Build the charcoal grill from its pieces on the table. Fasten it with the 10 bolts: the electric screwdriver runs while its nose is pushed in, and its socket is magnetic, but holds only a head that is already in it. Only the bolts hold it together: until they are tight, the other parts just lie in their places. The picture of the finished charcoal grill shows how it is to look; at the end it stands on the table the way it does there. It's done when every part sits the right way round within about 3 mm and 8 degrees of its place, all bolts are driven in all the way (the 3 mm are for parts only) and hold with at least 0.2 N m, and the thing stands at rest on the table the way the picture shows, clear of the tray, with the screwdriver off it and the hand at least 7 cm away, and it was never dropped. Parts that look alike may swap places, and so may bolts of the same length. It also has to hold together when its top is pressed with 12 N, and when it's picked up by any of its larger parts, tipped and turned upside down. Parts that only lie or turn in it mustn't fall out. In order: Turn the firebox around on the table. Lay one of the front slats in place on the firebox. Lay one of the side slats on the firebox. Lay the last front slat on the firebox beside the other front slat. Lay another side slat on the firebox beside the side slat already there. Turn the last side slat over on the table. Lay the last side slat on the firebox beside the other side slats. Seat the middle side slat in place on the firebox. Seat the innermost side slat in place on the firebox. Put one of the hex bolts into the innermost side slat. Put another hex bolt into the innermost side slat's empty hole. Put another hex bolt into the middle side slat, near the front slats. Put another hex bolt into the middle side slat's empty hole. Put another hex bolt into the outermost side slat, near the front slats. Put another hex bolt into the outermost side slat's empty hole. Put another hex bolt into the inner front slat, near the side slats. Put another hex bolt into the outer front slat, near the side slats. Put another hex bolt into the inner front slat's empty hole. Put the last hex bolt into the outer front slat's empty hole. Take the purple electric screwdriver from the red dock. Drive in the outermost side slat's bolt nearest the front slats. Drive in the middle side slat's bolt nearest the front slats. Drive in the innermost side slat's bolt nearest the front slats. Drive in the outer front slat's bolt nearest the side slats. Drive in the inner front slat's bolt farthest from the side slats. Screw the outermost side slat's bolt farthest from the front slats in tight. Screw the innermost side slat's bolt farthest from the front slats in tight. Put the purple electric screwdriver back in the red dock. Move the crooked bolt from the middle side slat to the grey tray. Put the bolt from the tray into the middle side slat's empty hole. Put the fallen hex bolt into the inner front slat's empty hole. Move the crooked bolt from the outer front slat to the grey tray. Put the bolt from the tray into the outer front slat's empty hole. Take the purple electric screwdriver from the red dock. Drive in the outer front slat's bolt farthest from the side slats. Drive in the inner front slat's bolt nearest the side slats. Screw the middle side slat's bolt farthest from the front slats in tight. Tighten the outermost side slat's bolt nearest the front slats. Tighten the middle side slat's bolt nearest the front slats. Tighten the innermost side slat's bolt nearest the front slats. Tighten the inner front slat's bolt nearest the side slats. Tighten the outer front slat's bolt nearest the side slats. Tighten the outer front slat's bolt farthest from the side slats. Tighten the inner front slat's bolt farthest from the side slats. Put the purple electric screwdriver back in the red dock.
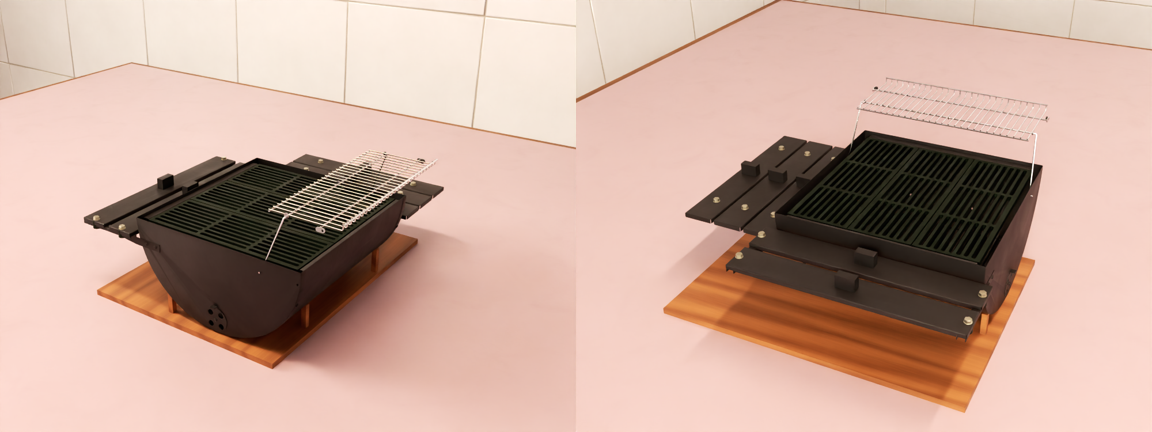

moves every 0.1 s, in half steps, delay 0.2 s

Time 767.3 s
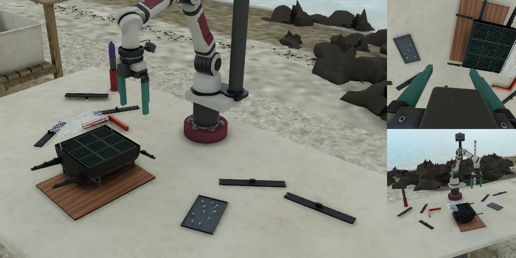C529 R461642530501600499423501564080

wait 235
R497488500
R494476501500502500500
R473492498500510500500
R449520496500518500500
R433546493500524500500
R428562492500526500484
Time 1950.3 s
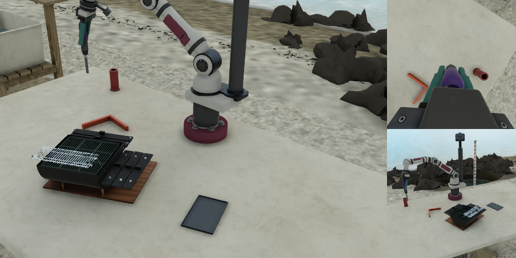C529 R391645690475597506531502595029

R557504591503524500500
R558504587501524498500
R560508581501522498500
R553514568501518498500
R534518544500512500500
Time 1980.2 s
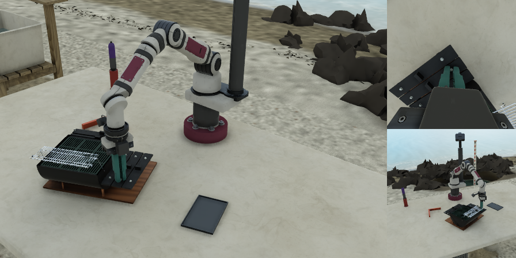C529 R450692513501600500418501443007

hold
hold
hold
hold
hold
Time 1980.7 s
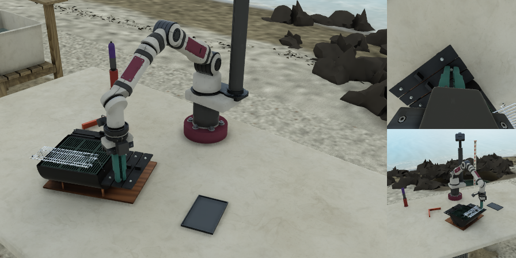C529 R450692513501600500418501443007

hold
hold
hold
hold
hold
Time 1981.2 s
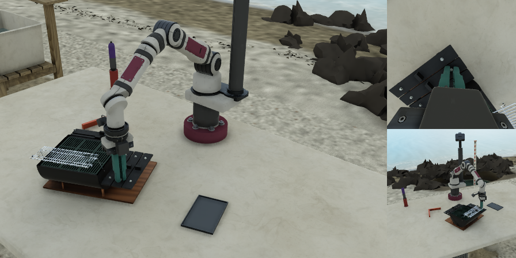C529 R450692513501600500418501443007

R501498498
R501496498
R503496497
R501496496
R503496497
R503496497
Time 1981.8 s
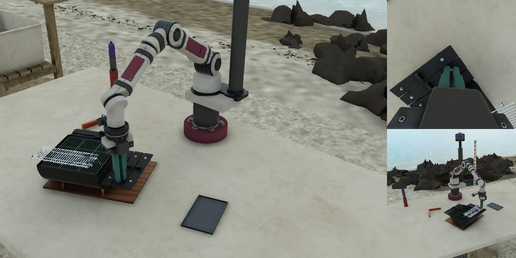C529 R450691512501600500418501443007

hold
hold
hold
hold
hold
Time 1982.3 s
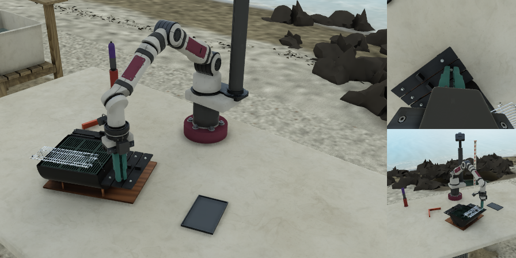C529 R450690512501600500418501443007

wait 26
R501498498
R505488497
R512476495500496500500
R535478483500490500500
R564490470500484500500
R583502463500480500500
R591510459500478500500
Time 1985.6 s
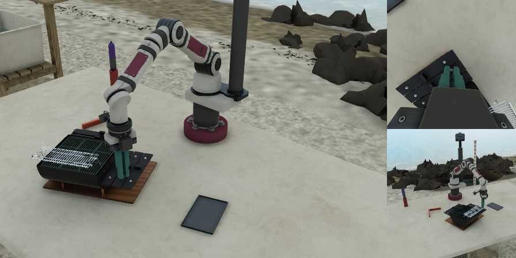C529 R456687509501600500420501439007

R594516459501476498500
R594516459500476497500
R593514460498476499500
R594514459498476499500
R594514459498476499500
